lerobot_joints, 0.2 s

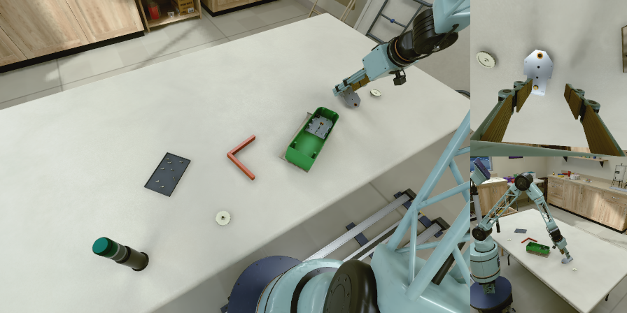R joints 23 37 116 69 21 70, 795 -212 70, 42 17 -89, -38 92 0, 80. Torso joints 7. Base. Head 2 57. Camera 51 213 663, 55 2 -84, 4 -100 0
{"j1.pos": 23.3, "j2.pos": 36.7, "j3.pos": 116.0, "j4.pos": 68.8, "j5.pos": 20.8, "j6.pos": 69.9, "grip.pos": 45, "t1.pos": 6.9, "forward.pos": 0.0, "left.pos": 0.0, "turn_left.pos": 0.0, "pan.pos": 2.5, "tilt.pos": 56.6}

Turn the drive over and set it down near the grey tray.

{"j1.pos": 24.2, "j2.pos": 35.7, "j3.pos": 116.7, "j4.pos": 70.3, "j5.pos": 21.9, "j6.pos": 67.8, "grip.pos": 45, "t1.pos": 7.0, "forward.pos": 0.0, "left.pos": 0.0, "turn_left.pos": 0.0, "pan.pos": 2.5, "tilt.pos": 56.6}
